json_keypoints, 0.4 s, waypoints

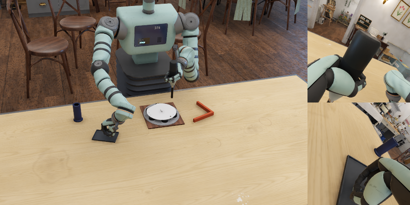R 559 -332 17, 0 0 -100, -76 -65 0, 0, tips 15 33 90, 16 44 92, 6 36 59. L 498 -36 253, 17 -93 -32, -97 -22 14, 0, tips 15 -41 101, 19 -50 104, 5 -39 101. Base. Camera 1899 -515 1050, -81 24 -53, 28 96 2
{"right": {"points": [559.2, -331.2, 136.7, 566.7, -325.0, 16.7, 551.6, -338.1, 16.8], "thumb": [14.6, 33.0, 90.5], "index": [15.8, 44.1, 91.6], "middle": [5.7, 36.4, 58.7]}, "left": {"points": [477.6, 76.0, 290.6, 488.7, -38.2, 254.1, 508.0, -33.7, 251.4], "thumb": [15.1, -41.0, 100.6], "index": [19.3, -50.3, 103.5], "middle": [4.7, -38.8, 101.0]}, "base": [0.0, 0.0, 0.000]}

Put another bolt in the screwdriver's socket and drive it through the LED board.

{"right": {"points": [559.6, -331.3, 142.7, 566.7, -325.0, 22.7, 551.5, -338.1, 22.8], "thumb": [14.6, 34.3, 89.7], "index": [16.2, 42.4, 90.6], "middle": [5.7, 36.5, 58.9]}, "left": {"points": [484.4, 71.9, 290.3, 495.9, -42.4, 254.4, 515.0, -37.7, 251.1], "thumb": [15.2, -50.4, 96.2], "index": [18.6, -46.6, 103.0], "middle": [4.9, -36.1, 100.6]}, "base": [0.0, 0.4, 0.000]}
